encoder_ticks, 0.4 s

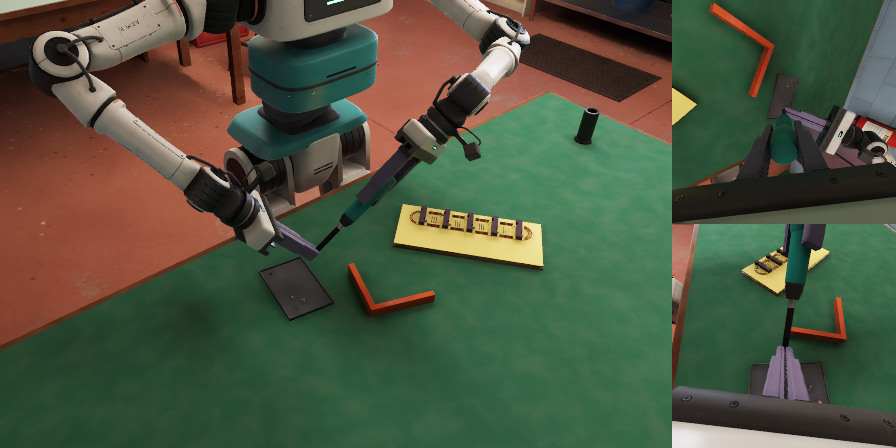R joints 65 84 -106 112 -54 28 -80, 359 -260 70, 23 64 -73, 94 -34 -1, 1. L joints 66 13 -77 84 -82 63 -109, 401 -148 175, -24 -66 -71, 26 -75 61, 35. Torso joints 402. Base. Camera 1063 -785 854, -59 50 -63, 63 77 1
2793,3009,841,3327,1429,2367,1142,1,2795,2195,1175,3008,1112,2762,808,35,402,0,0,2048

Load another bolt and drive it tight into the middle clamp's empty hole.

2790,3008,843,3328,1442,2363,1129,4,2794,2200,1180,3009,1119,2763,800,24,402,0,0,2048
